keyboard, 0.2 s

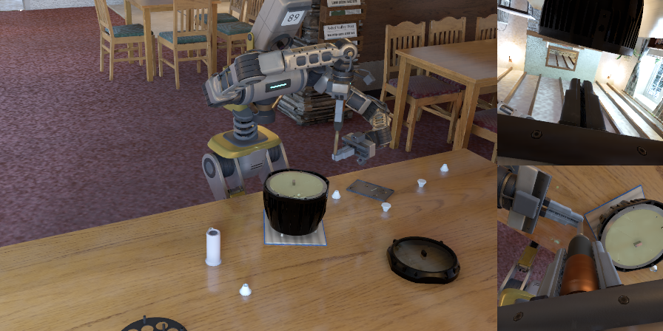R 299 641 1696, 0 100 0, -27 0 -96, 31. L 306 786 1703, -80 14 -58, 58 0 -81, 3. Base. Camera 991, 1 44 90, 100 -2 0

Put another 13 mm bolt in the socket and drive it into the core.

R> e10 x31 L> z3
